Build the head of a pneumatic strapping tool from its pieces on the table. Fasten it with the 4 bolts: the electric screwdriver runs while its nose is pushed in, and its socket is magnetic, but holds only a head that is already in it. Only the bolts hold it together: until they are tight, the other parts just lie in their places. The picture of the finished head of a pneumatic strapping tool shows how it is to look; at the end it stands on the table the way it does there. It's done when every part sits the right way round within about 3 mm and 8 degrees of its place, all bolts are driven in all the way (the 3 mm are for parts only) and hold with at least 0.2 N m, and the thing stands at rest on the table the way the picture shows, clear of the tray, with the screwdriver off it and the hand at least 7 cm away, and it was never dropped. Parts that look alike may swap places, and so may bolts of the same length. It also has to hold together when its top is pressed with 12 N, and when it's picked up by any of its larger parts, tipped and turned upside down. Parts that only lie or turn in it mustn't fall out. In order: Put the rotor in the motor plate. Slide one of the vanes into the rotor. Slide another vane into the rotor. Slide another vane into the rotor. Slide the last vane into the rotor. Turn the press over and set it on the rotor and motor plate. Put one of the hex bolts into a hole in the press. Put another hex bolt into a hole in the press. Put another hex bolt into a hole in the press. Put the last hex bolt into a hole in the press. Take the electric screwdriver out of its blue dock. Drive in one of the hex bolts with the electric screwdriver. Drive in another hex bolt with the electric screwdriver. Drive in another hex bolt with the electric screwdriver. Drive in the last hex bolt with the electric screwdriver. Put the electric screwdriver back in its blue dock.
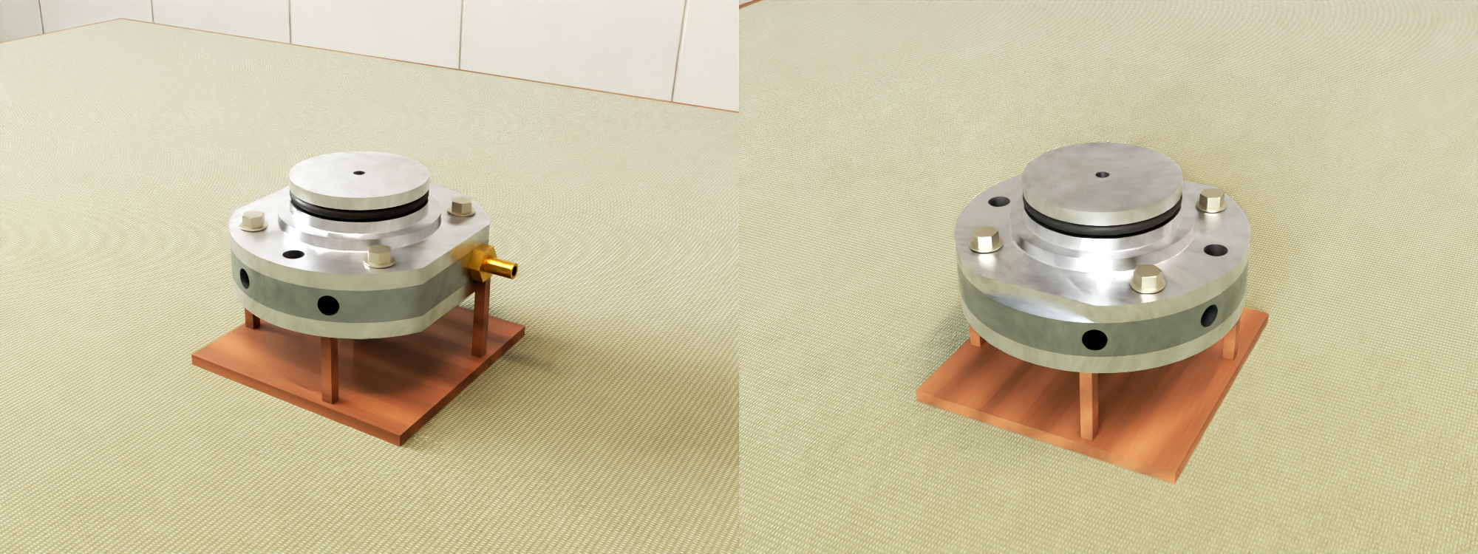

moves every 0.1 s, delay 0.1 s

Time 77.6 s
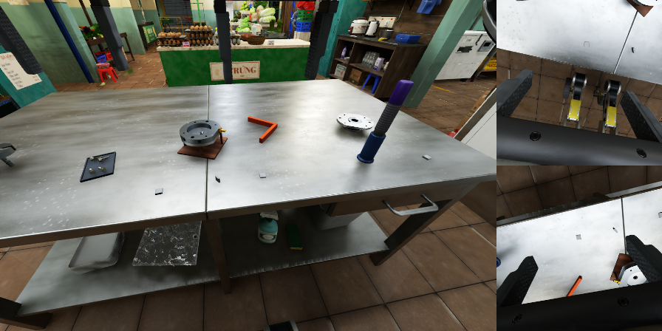C541 R509520320500600499401500484110e571498304 L438518325500600500599500516110e403496271 E491540

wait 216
R500499500 L500499500
R500495500 L500495500
R500488500e500488500 L500488500e500487500
R500481500e501479501 L500481500e499479500
R500475500e502473501 L501475500e498473500
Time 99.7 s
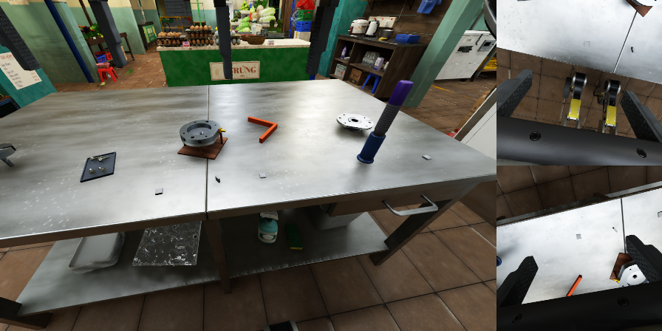C541 R509519320500600499401500484110e571497304 L438517325500600500599500516110e404495270 E491540

R500472500e501471501 L500472500e498471501
R500469500e501467502 L500468500e498467501
R500467499e502465503 L500467500e496465502
R500467500e502464505 L500467500e494464502
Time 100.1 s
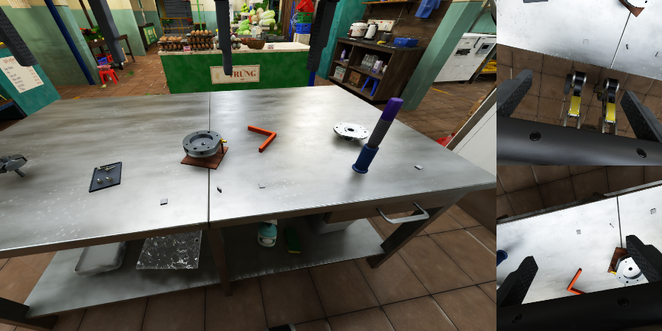C541 R509517320500600499401500484110e571495303 L438515325500600500599500516110e405494270 E491540

R499469500e503465507 L500469500e492465503
R499472500e504467509 L500472501e490467505
R500477500e506471510 L501477501e488471505
R500483500e506477511 L501483501e487476505
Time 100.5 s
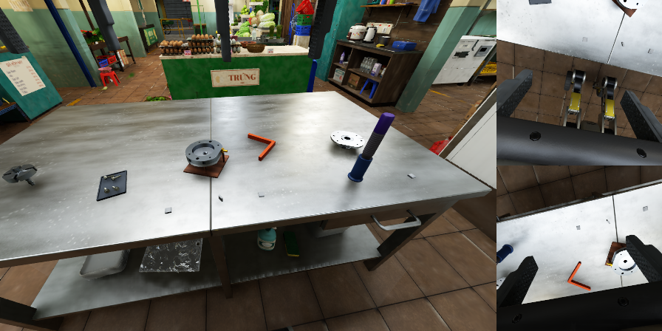C541 R509513320500600499401500484110e570492301 L438512325501600500599499516110e406490269 E491540

R500490500e506484511 L500490500e487483505
R500497501e505491509 Le489491505
hold
hold
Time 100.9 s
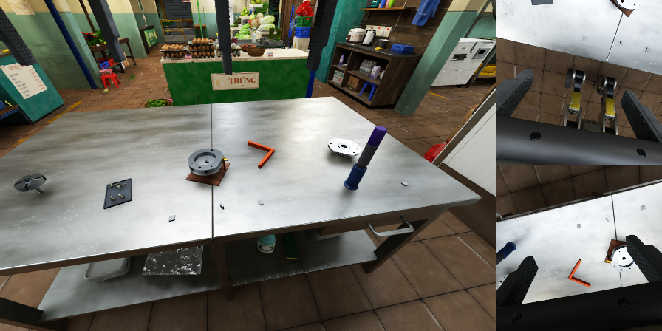C541 R509519320500600500401500484110e571497304 L438517325500600500599500516110e404495270 E491540

L500500500
hold
hold
hold
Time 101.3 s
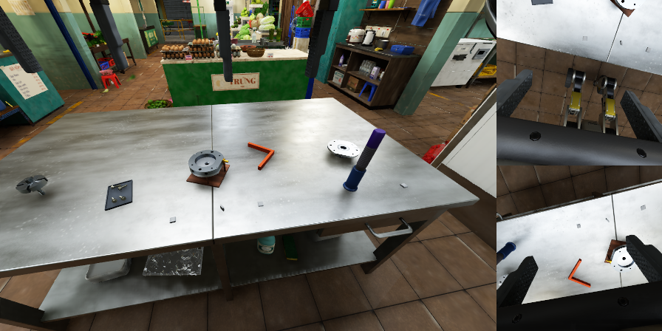C541 R509520320500600499401500484110e571497304 L438518325500600500599500516110e403496270 E491540

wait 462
E509500
E532499
E562499
E583499
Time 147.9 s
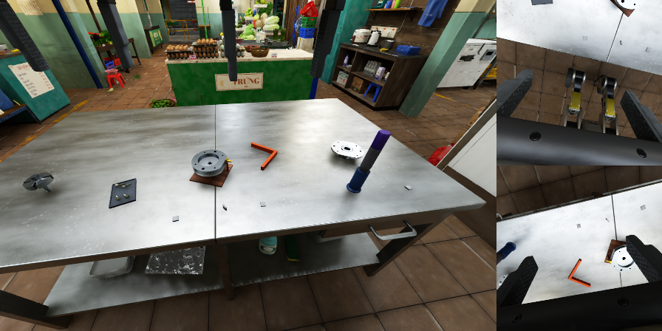C540 R513519320500600499401500488110e574497301 L442518327500600500599500512110e405496274 E493540

E584499
E562499
hold
hold
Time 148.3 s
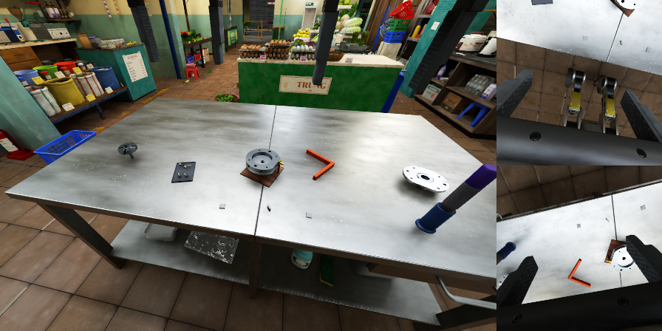C540 R542520311500600499402500521110e593497273 L477518341500600500598500479110e425496303 E512540

hold
hold
hold
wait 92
R499500500 L499500500 B500500503
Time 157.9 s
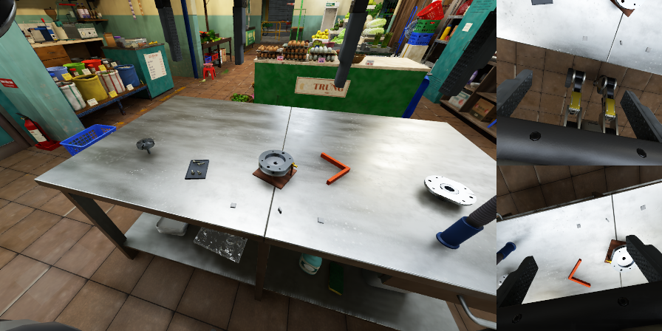C540 R546520309500600499403500525110e595497269 L482518342500600500597500474110e429496307 E515540

R497500501500499500500 L496500500500499500500 B500500509
R494500503500498500500 L491500499500498500500 B500500518
R490500505500497500500 L487500498500497500500 B500500526
R488500506500497500500 L485500498500497500500e486498495 B500500534
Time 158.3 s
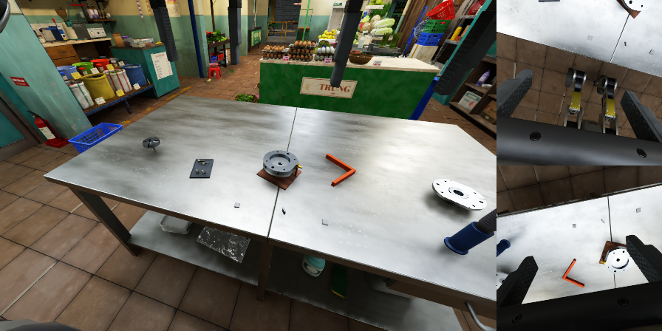C540 R544520310500600499403500524110e595497268 L480518342500600500597500476110e428496307 E515540

R489500505500497500500 L485500498500497500500 B500500541
R489500505500496500500 L486500497500496500500 B500500548
R489500505500496500500 L486500497500496500500 B500500554
R490500504500497500500 L487500497500497500500e489499494 B500500560
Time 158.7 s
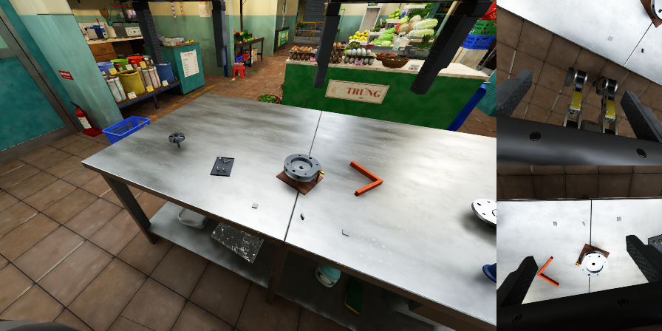C540 R539520312500600499402500518110e591497270 L474519341500600500598500482110e423497306 E515540

R491500503500498500500 L488499497500498500500 B500500565
R491500503500497500500 L489499497500498500500 B500500570
R492500503 L489500498500497500500 B500500574
R492500503501498500500 L490500498e492499495 B500500578
